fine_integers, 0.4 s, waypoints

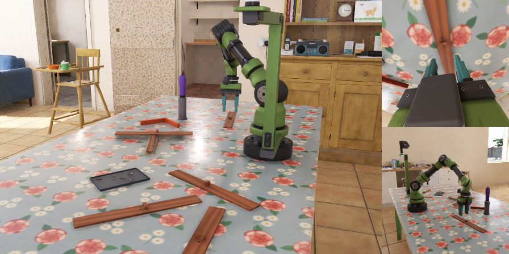R 235 -377 61, -2 11 -99, -99 -17 0, 45. Camera -163 1224 426, 33 -90 -27, -94 -35 0
23452,-37735,6103,-23442,19761,1311,4457

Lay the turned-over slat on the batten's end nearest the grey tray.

24540,-43430,5848,-23090,19449,1980,3857
